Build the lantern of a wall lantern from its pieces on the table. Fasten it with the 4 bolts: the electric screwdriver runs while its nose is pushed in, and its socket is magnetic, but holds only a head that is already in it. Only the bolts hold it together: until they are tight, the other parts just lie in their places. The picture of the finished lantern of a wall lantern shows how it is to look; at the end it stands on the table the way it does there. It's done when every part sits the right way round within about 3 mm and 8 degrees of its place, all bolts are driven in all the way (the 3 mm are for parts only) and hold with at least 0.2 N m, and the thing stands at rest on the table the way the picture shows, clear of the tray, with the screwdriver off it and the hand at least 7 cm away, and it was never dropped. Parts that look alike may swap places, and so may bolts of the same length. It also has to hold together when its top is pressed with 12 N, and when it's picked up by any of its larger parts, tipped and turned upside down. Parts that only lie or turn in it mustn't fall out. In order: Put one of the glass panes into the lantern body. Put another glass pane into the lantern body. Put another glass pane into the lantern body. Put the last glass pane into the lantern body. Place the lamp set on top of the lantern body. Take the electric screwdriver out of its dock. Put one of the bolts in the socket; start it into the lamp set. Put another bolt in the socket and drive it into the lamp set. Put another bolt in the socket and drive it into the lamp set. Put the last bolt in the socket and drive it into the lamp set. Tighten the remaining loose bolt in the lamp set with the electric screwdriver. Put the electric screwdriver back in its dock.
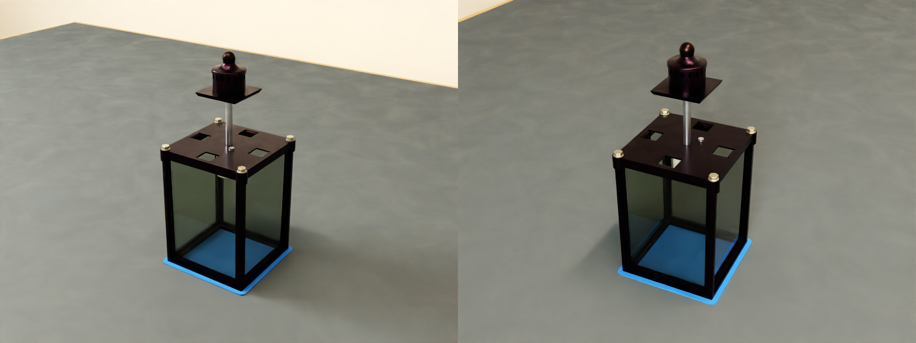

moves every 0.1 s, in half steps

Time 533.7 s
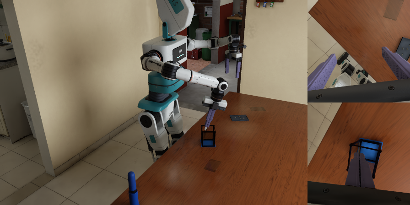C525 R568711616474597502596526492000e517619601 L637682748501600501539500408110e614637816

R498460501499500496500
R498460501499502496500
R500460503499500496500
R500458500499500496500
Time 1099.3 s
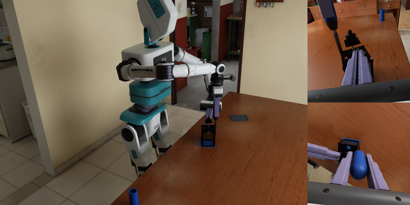C525 R578687602501600500491500400032e510611572 L569708620470527409405500531002e587663752

R500504500 L502506499
R500500500 L502510499
R498498501 L502510499
R498496501 L499508498
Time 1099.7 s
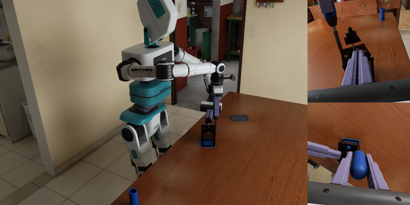C525 R578686602501600499491500400032e509610572 L569710620470527409405500531002e586665751

R500490500
R500484500 L500502500
R500476500
R501478502
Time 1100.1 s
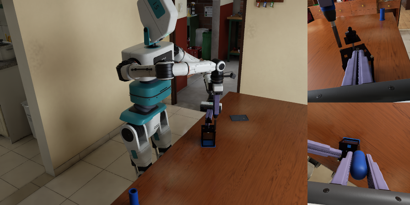C525 R578682602501600500491500400032e509609572 L569710620470527409405500531002e586665751

R500480500
R503478505499500496500 L501498502
R509474513501502487500 L502488503
R509470528500502483500 L504482512
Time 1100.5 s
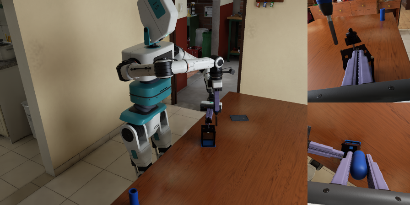C525 R579678605507600500490500400032e508607572 L570708620470527409405500531002e587664751

R507464541501502480500 L508488529
R497460556499502484500 L504494544498500501500
R482462569499502491500 L489498554494500502500
R466468577498500501500 L472500554491500501500
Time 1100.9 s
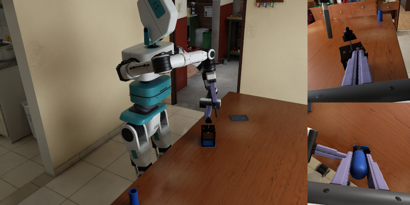C525 R577670618516599499489500401032e506601572 L568707631470525408405500531002e583662760

R453476579499500508500 L457502550491500504500e463510548
R445484572499500516500 L457502540491500504500
R442490567501498519500 L466500528
R442496557503498518500e514484524 L479500519496500501500
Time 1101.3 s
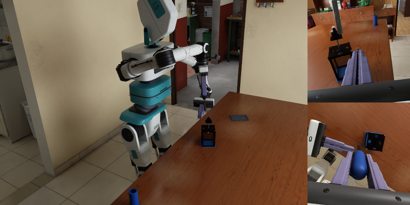C525 R565667633505600498490499401032e510597579 L560707638470520407405500531002e576664769

R448502544502498513500
R462510526504498509500 L498500501
R482520513
R493518505
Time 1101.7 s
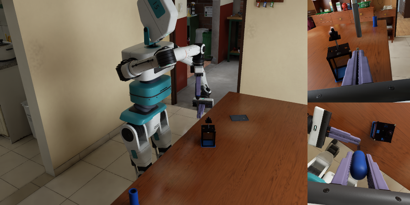C525 R558670638500600500491500400032e511596580 L560707639470519407405500531002e575664770

R498508501
hold
hold
hold
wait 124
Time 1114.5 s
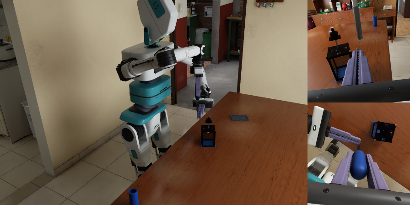C525 R558670638500600500491500400032e512597580 L560707639470519407405500531002e575664770

R503504498
R508514497
R510518498
R509516499
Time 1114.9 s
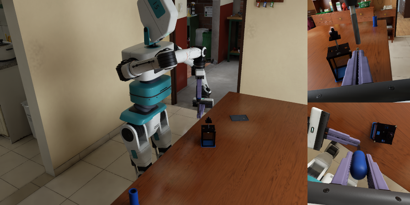C525 R560673638499600500491500400032e513598580 L560707639470519407405500531002e575664770

R504512499
R500508500
R500508500
R502508499
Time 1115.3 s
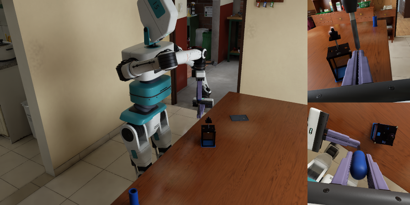C525 R560676638500600500491500400032e513600580 L560707639470519407405500531002e575664770

R502506499
R499506498
R499510498
R500512500
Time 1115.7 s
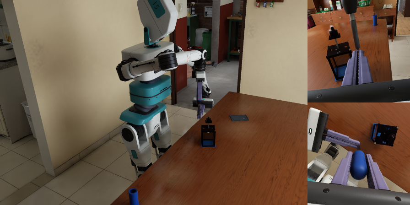C525 R560677638500600500491500400032e513600580 L560708639470520407405500531002e575664770

R500514500
R499514498
R499512498
hold
